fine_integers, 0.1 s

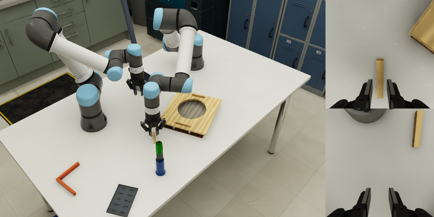R 126 -132 102, 0 0 -100, 83 56 0, 30. L 391 -260 50, 0 -1 -100, 54 84 -1, 24. Camera 1286 -1002 1202, -56 51 -65, 69 72 -3
12551,-13190,10211,14739,27696,11,3016,39106,-25966,4964,8786,30100,-133,2396

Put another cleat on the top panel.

12551,-13203,10211,14742,27694,10,3016,38983,-26038,3364,8787,30100,-133,2398
